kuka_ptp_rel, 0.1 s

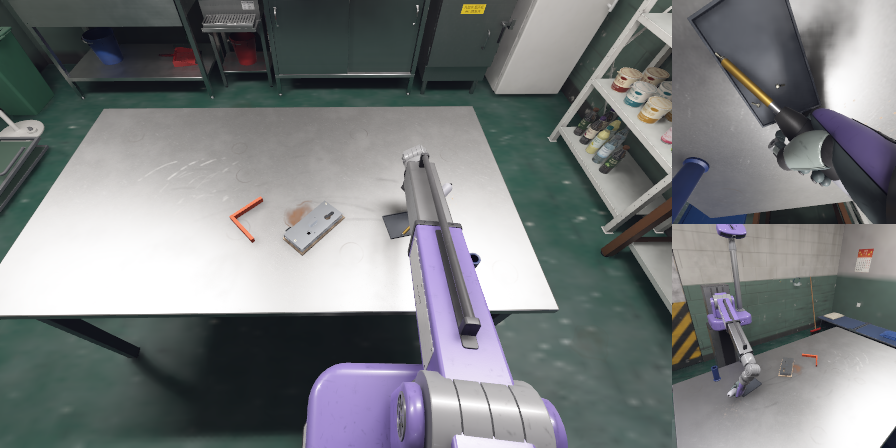R joints 5 73 265 -32 -93 -37, 653 -177 40, -70 -65 -29, 34 5 -94, 0, tips 36 65 102, 19 32 73, 5 29 74, -8 26 69, -20 27 69. Torso joints 685. Base. Head 1 55. Camera 29 172 894, 57 1 -82, 2 -100 0

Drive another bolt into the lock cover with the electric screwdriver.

PTP_REL {A1 -0.10, A2 -0.03, A3 -0.5, A4 0.04, A5 -0.02, A6 0.10}
